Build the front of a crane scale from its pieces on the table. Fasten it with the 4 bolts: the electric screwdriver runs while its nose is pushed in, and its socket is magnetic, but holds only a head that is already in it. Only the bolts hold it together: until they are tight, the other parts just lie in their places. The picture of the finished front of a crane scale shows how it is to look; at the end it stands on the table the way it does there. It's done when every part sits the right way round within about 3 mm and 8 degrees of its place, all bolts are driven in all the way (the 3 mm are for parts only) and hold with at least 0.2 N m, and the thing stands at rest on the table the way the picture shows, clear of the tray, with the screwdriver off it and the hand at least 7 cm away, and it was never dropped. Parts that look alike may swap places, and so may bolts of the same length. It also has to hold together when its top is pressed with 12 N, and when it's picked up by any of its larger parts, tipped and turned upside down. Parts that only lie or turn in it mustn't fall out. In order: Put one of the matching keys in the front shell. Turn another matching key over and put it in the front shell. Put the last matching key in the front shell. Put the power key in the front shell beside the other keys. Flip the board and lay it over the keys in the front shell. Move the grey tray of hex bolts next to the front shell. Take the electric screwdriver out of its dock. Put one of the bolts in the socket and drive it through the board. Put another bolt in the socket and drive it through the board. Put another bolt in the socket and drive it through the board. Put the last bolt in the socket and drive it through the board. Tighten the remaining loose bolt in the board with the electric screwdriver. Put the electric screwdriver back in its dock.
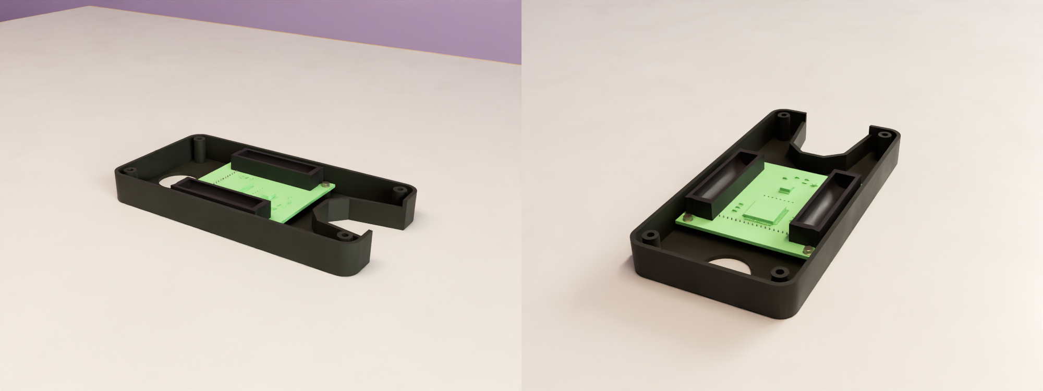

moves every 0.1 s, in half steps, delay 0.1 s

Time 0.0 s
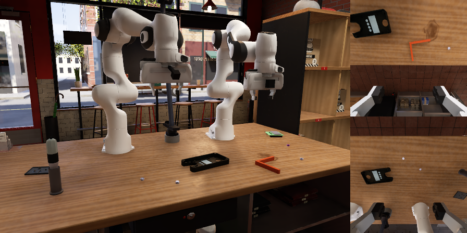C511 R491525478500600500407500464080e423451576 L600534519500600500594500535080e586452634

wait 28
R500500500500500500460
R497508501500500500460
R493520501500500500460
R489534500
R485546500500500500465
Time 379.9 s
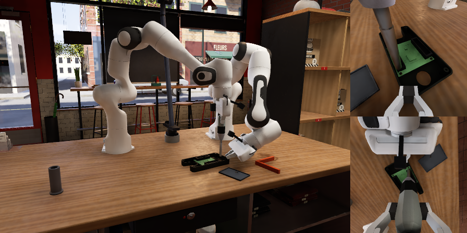C511 R555561524501600500502500400034e451461559 L563607529414551499499500600000e608479589

hold
R500498500
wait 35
R500492500 L501502503
R500480500 L506492502
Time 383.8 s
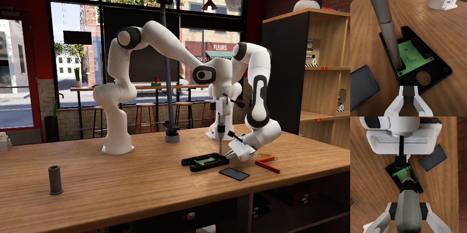C511 R554561524501600500502500400034e451461559 L563607529414551499499500600000e608479589

R497464497 L513474501
R489452489 L519454497
R472448473 L522450483497502486514
R451456451 L524460458495504461510
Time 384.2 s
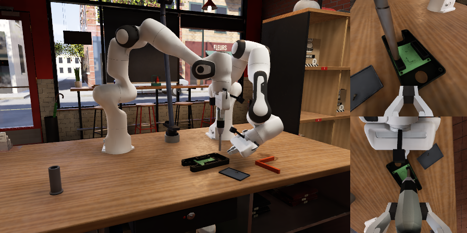C511 R553553523501600500502500400034e448460561 L566601529415552499499500600000e608475592

R432468434 L522480438494508439500
R423478430 L518506427492510427500
R423480430 L513524423492512423500
R425480431 L510530421493514425500
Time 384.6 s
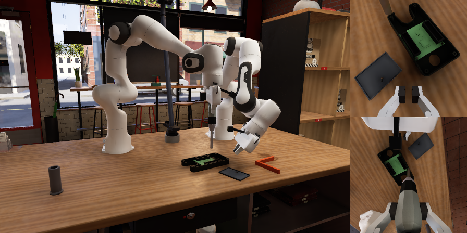C511 R539547509501600500502500400034e441456565 L571599516445583500505503600010e597469595

R425480431 L507526429493512434500
R423480430 L505520443495510446500
R422480428 L503514458496508459500
R422480428 L504512471496504470500
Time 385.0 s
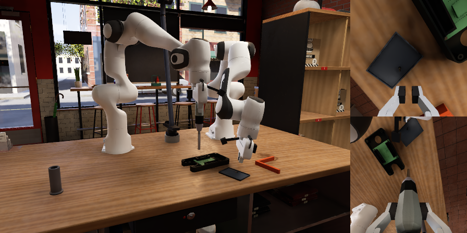C511 R523543495501600500502500400034e435454567 L573604503484599501515501599010e584474589

R424478428 L504510480496502479500
R423478430 L500508485498504484500
R427478432 L500504489500502489500
R434480437 L500502496
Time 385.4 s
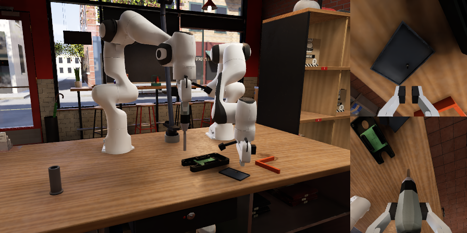C511 R506539480501600500502500400034e431453567 L574606499498600500517500598010e577477586

R444484448 L503502499499500497500
R456488460499502502500
R469490471
R478492480
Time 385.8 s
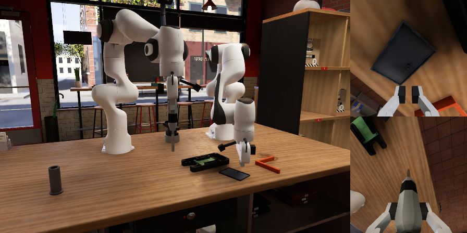C511 R495536469501600500502500400034e429453565 L574606499500600500517500599010e576478586

R485494485
hold
hold
hold
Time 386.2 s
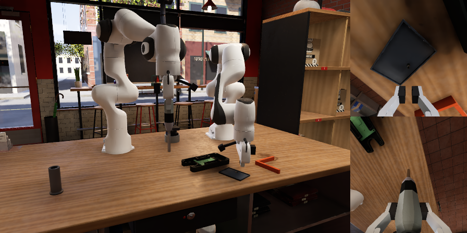C511 R493536467500600500501500400034e429454564 L574606499500600500517500599010e576478586

hold
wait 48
L496500500500500504500
L487502501502500510500
L477508503504502517500
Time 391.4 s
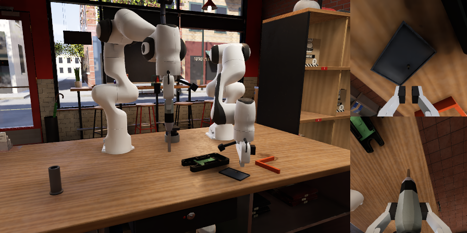C511 R493536467500600500501500400034e429454564 L573606499498600500517500599010e576478586

L466514507504502526500
L466518507503500528500
L474518504502500520500
L487518501502500512500
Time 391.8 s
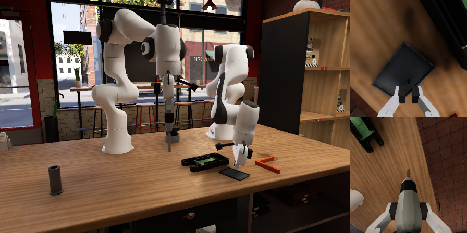C511 R493536467500600500501500400034e429454564 L567609500482598503518500598010e581479584

L496516500
L500512500
L500508500
L500508500
